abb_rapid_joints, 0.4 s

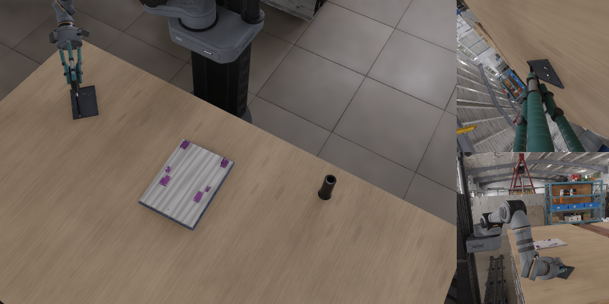R joints 67 1 69 94 37 89 -108, 463 -312 64, 67 64 -38, -17 -38 -91, 30. Torso joints 701. Base. Camera 1206 814 1475, -46 -27 -84, -52 85 2
MoveAbsJ [67.0,0.9,68.9,93.8,36.9,88.8,-108.5], vmax, fine, tool0;
g_MoveTo 30.3;
Set_torso [701.2];
Set_base [0.0,0.0,0.0];

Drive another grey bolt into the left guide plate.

MoveAbsJ [66.8,0.8,67.3,94.7,36.4,89.2,-107.9], vmax, fine, tool0;
g_MoveTo 9.8;
Set_base [0.0,0.2,0.0];
